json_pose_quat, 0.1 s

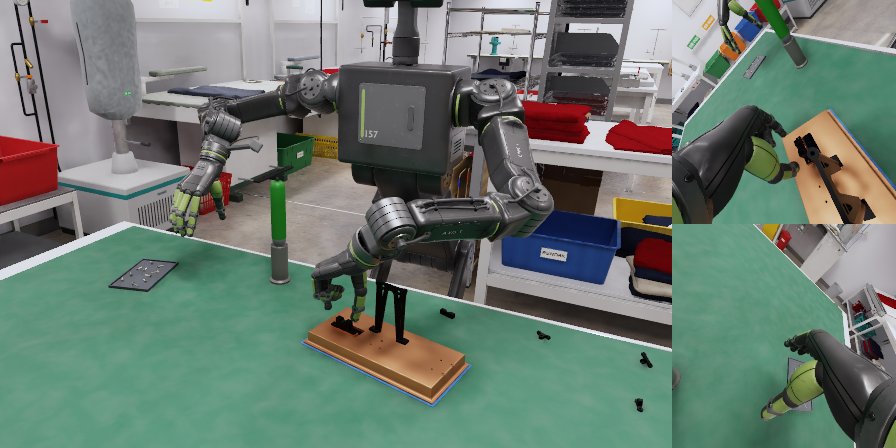R 411 -310 136, 0 0 -100, 100 0 0, 96, tips 15 -12 123, 21 106 124, 4 106 125, -13 107 122, -28 104 102. L 516 84 79, 0 -1 -100, 20 98 -1, 29, tips 15 -16 125, 15 -77 126, 6 -44 74, -10 -40 66, -21 -39 59. Base. Camera 1268 457 562, -83 -43 -36, -46 89 1
{"right": {"position": [0.411, -0.310, 0.136], "rotation": [0.000, -0.706, -0.708, -0.002], "gripper": 0.096, "thumb": [0.015, -0.012, 0.123], "index": [0.021, 0.106, 0.124], "middle": [0.004, 0.106, 0.125], "ring": [-0.013, 0.107, 0.122], "little": [-0.028, 0.104, 0.102]}, "left": {"position": [0.516, 0.084, 0.079], "rotation": [0.000, 0.099, 0.995, -0.003], "gripper": 0.029, "thumb": [0.015, -0.016, 0.125], "index": [0.015, -0.077, 0.126], "middle": [0.006, -0.044, 0.074], "ring": [-0.010, -0.040, 0.066], "little": [-0.021, -0.039, 0.059]}, "base": [0.000, 0.000, 0.000]}

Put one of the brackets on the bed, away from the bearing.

{"right": {"position": [0.411, -0.310, 0.137]}, "left": {"position": [0.516, 0.086, 0.079], "gripper": 0.026, "thumb": [0.015, -0.021, 0.125], "index": [0.015, -0.071, 0.126], "middle": [0.006, -0.044, 0.075], "ring": [-0.010, -0.041, 0.065]}}
